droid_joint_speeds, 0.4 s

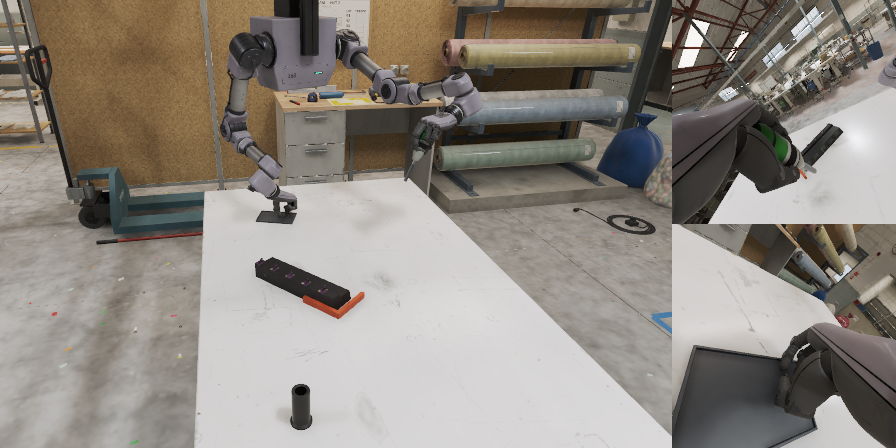R joints -30 1 110 43 -88 -110, 154 -153 3, 5 12 -99, -24 97 10, 0, tips 15 36 108, 22 57 110, 5 43 74, -11 40 66, -27 37 59. L joints 64 -2 45 64 -101 -75, 650 50 382, -5 -43 -90, 7 90 -44, 29, tips 15 -21 124, 22 -65 125, 5 -64 124, -12 -43 56, -28 -40 51. Torso joints 563. Base. Camera 1629 -1036 831, -71 55 -45, 60 80 2

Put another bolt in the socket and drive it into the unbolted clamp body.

[0.01, 0.00, -0.02, 0.00, 0.01, -0.01, 1.00, 0.000, 0.000, 0.000, 0.000, 0.000, 0.000, 0.000, 0.000, 0.000, 0.000, 0.000, 0.000, 0.000, 0.000, 0.000, 0.00, 0.00, 0.00, 0.00, 0.00, 0.00, 0.86, 0.001, -0.005, -0.002, 0.002, 0.003, -0.002, 0.000, 0.003, -0.002, 0.000, 0.000, 0.000, 0.000, 0.000, 0.000, 0.000, 0.000, 0.000, 0.000]
